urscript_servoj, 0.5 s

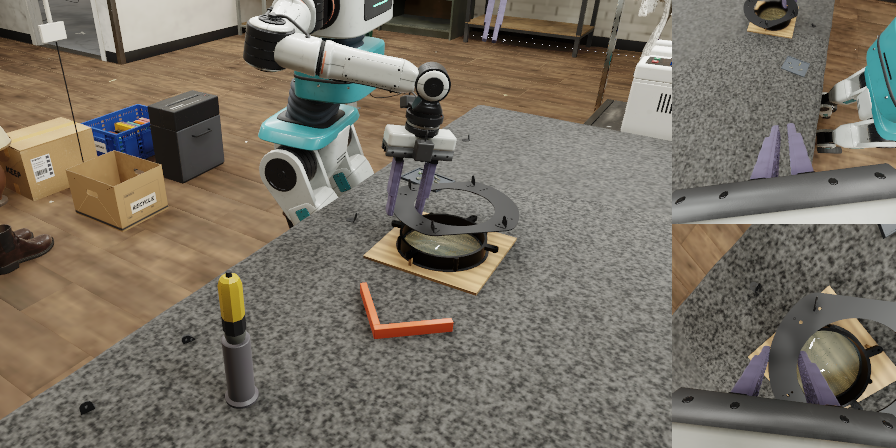R joints 87 78 -98 99 -94 86 -100, 383 -474 840, -12 -7 -99, 85 51 -14, 48. L joints 104 67 -86 112 -58 81 -32, 399 188 1047, -1 -51 -86, -98 -15 9, 14. Torso joints 338. Base. Camera 679 -1491 1400, -35 80 -49, 92 40 0
servoj([1.5201, 1.3663, -1.7189, 1.7198, -1.6348, 1.5087, -1.7530]) # right
rq_move(160) # right
servoj([1.8194, 1.1659, -1.5089, 1.9592, -1.0103, 1.4064, -0.5637]) # left
rq_move(228) # left
set_torso([0.338])
set_base([0.000, 0.000, 0.0000])

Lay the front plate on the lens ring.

servoj([1.5112, 1.4344, -1.7029, 1.6740, -1.6423, 1.4998, -1.8629]) # right
rq_move(179) # right
servoj([1.8197, 1.1665, -1.5091, 1.9601, -1.0109, 1.4069, -0.5635]) # left
set_base([0.000, 0.000, 0.0003])
